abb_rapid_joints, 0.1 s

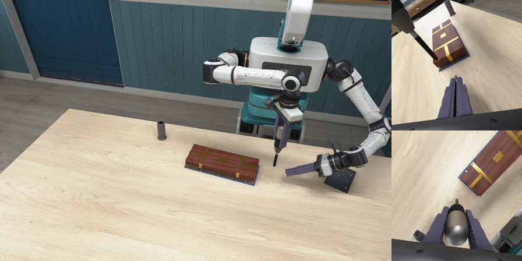R joints 105 11 -85 82 -76 99 136, 450 1 230, -1 2 -100, -89 -45 0, 37. L joints 34 45 -42 99 -76 66 -86, 435 70 57, -3 -84 -54, -92 24 -32, 2. Torso joints 290. Base. Camera 1331 -130 938, -76 -17 -62, -22 97 0
T_ROB_R: MoveAbsJ [104.9,10.9,-85.2,82.3,-75.9,98.8,136.4], vmax, fine, tool0;
T_ROB_R: g_MoveTo 37.1;
T_ROB_L: MoveAbsJ [34.0,44.6,-41.6,99.3,-76.2,66.5,-86.1], vmax, fine, tool0;
T_ROB_L: g_MoveTo 1.5;
Set_torso [290.3];
Set_base [0.0,0.0,0.0];

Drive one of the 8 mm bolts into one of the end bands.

T_ROB_R: MoveAbsJ [105.0,10.9,-85.1,82.3,-75.9,98.9,136.4], vmax, fine, tool0;
T_ROB_R: g_MoveTo 0.0;
T_ROB_L: MoveAbsJ [30.4,39.9,-40.7,93.5,-70.8,63.6,-85.0], vmax, fine, tool0;
T_ROB_L: g_MoveTo 0.0;
Set_base [-0.1,0.0,0.0];
